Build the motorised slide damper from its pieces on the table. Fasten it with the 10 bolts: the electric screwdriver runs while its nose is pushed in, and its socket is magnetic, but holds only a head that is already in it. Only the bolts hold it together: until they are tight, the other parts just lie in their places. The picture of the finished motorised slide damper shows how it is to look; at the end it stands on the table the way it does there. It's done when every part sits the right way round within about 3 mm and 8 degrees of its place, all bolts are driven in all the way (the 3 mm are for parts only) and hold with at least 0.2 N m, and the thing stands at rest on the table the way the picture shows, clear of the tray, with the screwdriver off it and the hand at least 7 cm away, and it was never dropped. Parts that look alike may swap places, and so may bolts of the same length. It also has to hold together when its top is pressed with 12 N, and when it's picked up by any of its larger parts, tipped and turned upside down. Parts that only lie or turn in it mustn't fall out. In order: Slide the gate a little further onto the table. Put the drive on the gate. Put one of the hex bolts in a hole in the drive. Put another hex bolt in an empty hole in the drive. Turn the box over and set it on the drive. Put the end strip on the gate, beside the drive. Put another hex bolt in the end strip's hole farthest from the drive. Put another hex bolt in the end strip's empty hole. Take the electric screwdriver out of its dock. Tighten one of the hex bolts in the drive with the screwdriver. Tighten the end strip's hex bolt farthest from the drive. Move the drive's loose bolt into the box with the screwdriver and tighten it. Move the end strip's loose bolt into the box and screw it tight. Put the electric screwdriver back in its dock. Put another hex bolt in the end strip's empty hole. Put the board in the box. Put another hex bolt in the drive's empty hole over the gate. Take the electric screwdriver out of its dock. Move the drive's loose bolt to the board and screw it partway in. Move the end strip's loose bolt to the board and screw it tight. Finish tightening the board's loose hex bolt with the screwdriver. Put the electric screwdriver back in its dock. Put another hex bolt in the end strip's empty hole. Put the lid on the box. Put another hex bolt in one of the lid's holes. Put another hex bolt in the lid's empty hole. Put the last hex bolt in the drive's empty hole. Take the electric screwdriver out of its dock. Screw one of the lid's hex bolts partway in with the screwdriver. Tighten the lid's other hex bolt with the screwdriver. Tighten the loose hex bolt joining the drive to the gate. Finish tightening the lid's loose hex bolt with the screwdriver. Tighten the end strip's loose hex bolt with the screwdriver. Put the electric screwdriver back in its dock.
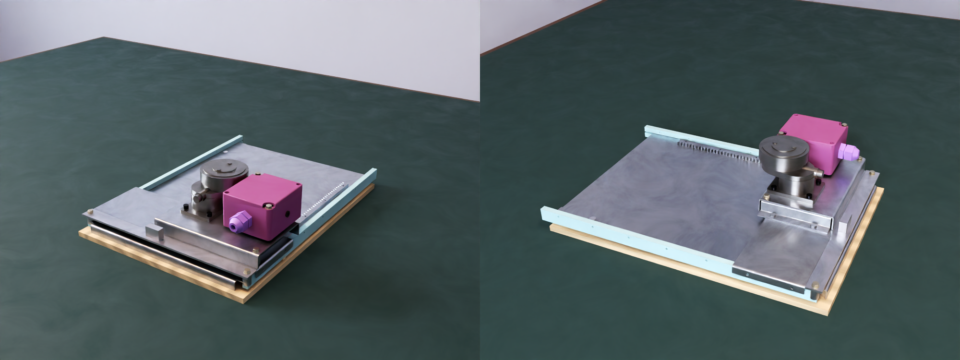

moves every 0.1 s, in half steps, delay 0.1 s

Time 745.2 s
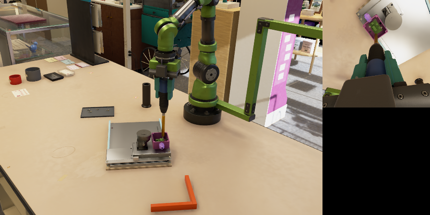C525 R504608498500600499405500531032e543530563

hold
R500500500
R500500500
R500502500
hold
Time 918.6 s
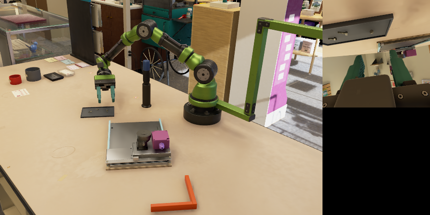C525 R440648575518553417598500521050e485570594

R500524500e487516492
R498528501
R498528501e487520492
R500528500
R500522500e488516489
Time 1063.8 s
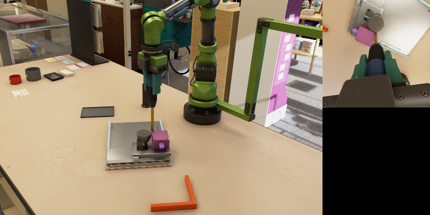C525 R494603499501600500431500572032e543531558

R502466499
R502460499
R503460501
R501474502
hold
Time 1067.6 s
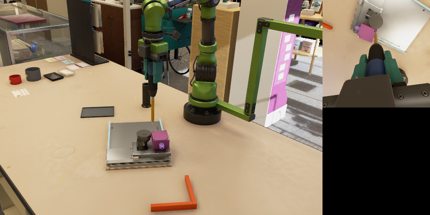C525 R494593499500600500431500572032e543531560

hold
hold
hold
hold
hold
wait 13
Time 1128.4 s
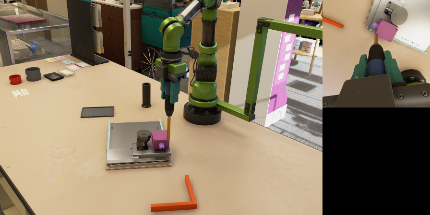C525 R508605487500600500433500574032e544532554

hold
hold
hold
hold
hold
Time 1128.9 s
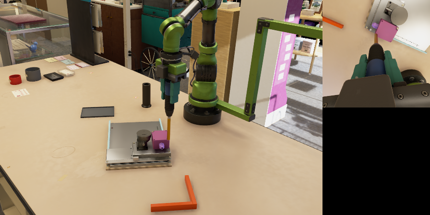C525 R508605487500600501433500574032e544532554

hold
hold
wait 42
R499500498
R499490498
R500480500
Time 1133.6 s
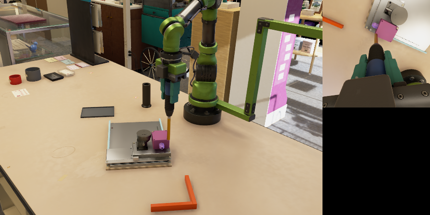C525 R508604487500600501433500574032e544532554

R500468500
R501468491
R500478481
R502498480
R502518482
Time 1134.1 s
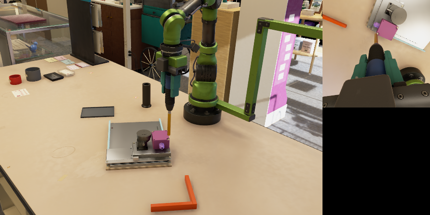C525 R508598485500600500433500574032e544532553

R502530487
R502534493
R501534497
R502534499
R502528499e507502489
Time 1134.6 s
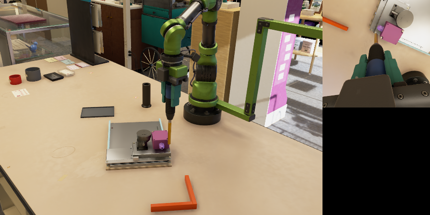C525 R509606482500600500433500574032e544533549

R500520500
R501512502
hold
hold
hold
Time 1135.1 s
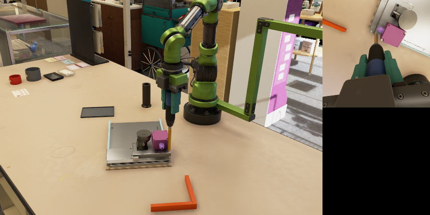C525 R509611482500600500433500574032e545533548

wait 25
R500500500
R499504498498500501500
R499506498
R499504498
hold
hold
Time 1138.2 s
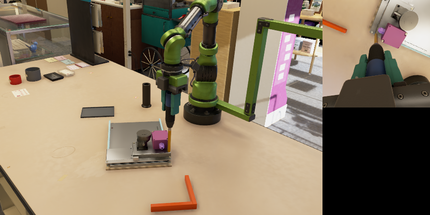C525 R509613481500600499433500574032e545533547

hold
hold
hold
hold
hold
hold
hold
R501498502
hold
R501498502
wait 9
R499498498
R499498496502500499500
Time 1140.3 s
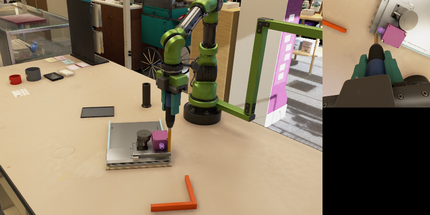C525 R509613482500600499433500574032e545533548

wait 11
R500502500
hold
R500502500
hold
R500504500
hold
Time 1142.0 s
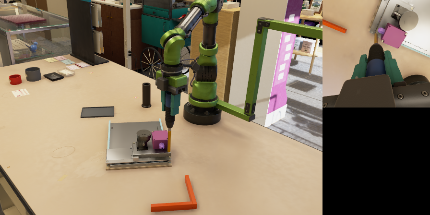C525 R509613481500600500433500574032e545533547

R500506500
hold
R500506500
R500508500
R500512500
hold
R502510499
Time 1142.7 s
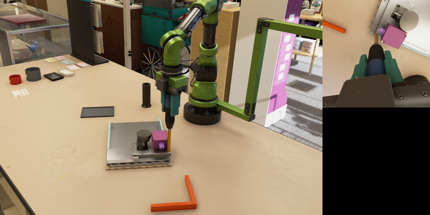C525 R509614481500600501433500574032e544533546

hold
hold
R500506500
hold
hold
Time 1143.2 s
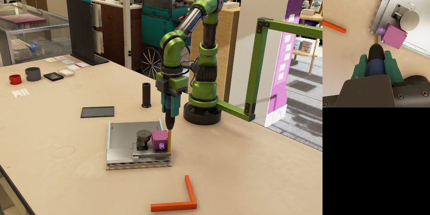C525 R509614481500600501433500574032e545533546

hold
hold
R500508500
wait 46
R500502500
R500496500
R500484500
R499470498
R501450491
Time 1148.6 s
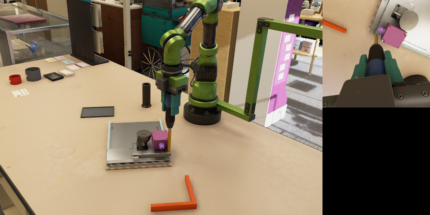C525 R509612481500600500433500574032e545533547

R505442483
R504458482
R504494486
R502512493
hold
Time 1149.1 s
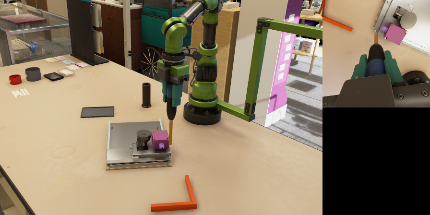C525 R510604478500600500433500574032e545533546

R500500500
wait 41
R500500500
R500510500
R500524500
R499532498
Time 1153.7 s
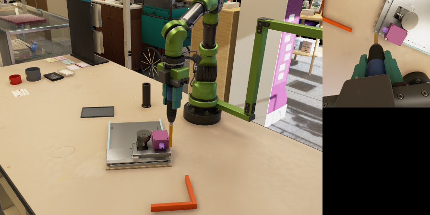C525 R510606477500600500433500574032e545534546

R499534498
R500528500
R500520500
R500512500
R499506498
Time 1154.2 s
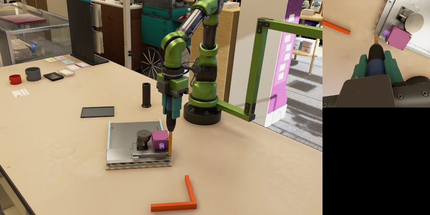C525 R510614477500600500433500574032e544534543

hold
R500500500
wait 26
R499500498
R499502498502500499500
R499500498
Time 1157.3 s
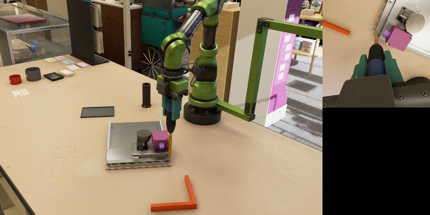C525 R510615477500600500433500574032e544535543

hold
hold
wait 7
R501498502
R501498504498500501500
hold
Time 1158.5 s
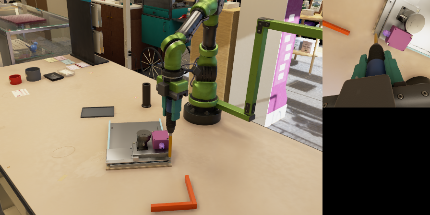C525 R510615477500600501433500574032e544535542

hold
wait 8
R500500500
R500502500
R500502500
hold
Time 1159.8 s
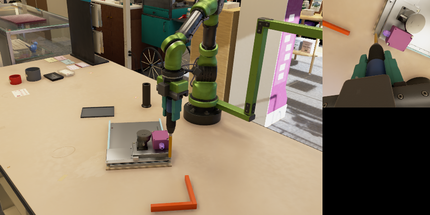C525 R510616477500600500433500574032e544535543

R500500500
R500502500
hold
R500504500
hold
